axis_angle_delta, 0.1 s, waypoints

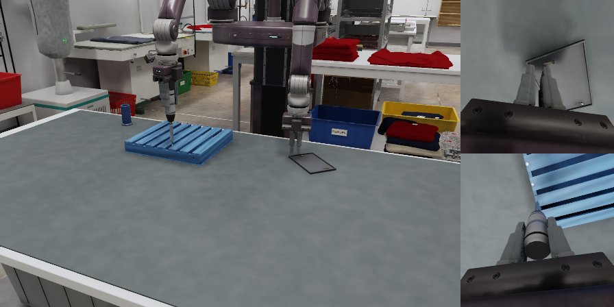R 568 -153 205, 0 -1 -100, -100 9 0, 33. L 399 233 37, 1 0 -100, -19 98 0, 12. Base. Camera 1628 515 532, -85 -36 -38, -39 92 0

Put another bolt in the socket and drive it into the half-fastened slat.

right position: 0.0 0.0 -0.4; rotation: 0.04 -0.82 0.57 0.2; gripper: 0.0
left position: 0.0 -0.1 -0.2; rotation: 0.36 -0.91 -0.19 0.2
base: 0.0 0.0 0.0
